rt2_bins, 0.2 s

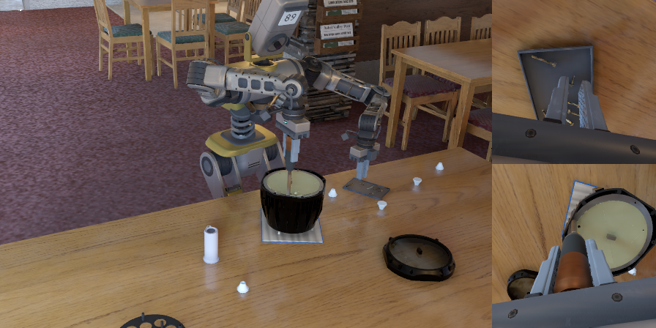R 501 -268 292, 0 0 -100, -98 18 0, 31. L 387 206 42, 0 0 -100, -1 100 0, 14. Base. Camera 1605 -1303 991, -71 56 -44, 61 79 2

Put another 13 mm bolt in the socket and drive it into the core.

0 128 129 126 128 128 128 255 128 128 128 128 128 128 221 128 128 128
